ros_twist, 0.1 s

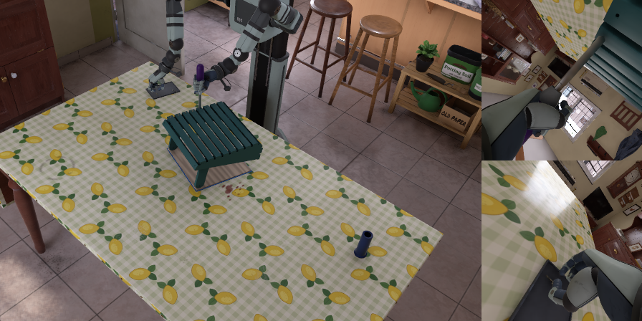R 537 -207 24, 0 0 -100, 92 -39 0, 3, tips 15 28 90, 15 51 92, 6 36 62, -8 34 55. L 671 210 302, 86 50 -10, -49 87 7, 0, tips 30 -53 87, 17 -30 59, 5 -29 58, -8 -27 54. Base. Camera 1823 1337 1449, -58 -44 -69, -65 75 7

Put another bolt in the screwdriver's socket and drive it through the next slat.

right_twist: {linear: {x: 0.000, y: 0.000, z: 0.000}, angular: {x: 0.00, y: 0.00, z: 0.00}}
right_gripper: {position: 0.003}
right_thumb: {thumb_x: 0.000, thumb_y: 0.000, thumb_z: 0.000}
right_index: {index_x: 0.000, index_y: 0.000, index_z: 0.000}
right_middle: {middle_x: 0.000, middle_y: 0.000, middle_z: 0.000}
right_ring: {ring_x: 0.000, ring_y: 0.000, ring_z: 0.000}
left_twist: {linear: {x: 0.000, y: 0.000, z: 0.000}, angular: {x: 0.00, y: 0.00, z: 0.00}}
left_gripper: {position: 0.000}
left_thumb: {thumb_x: 0.000, thumb_y: 0.000, thumb_z: 0.000}
left_index: {index_x: 0.000, index_y: 0.000, index_z: 0.000}
left_middle: {middle_x: 0.000, middle_y: 0.000, middle_z: 0.000}
left_ring: {ring_x: 0.000, ring_y: 0.000, ring_z: 0.000}
cmd_vel: {linear: {x: 0.000, y: 0.000}, angular: {z: 0.00}}
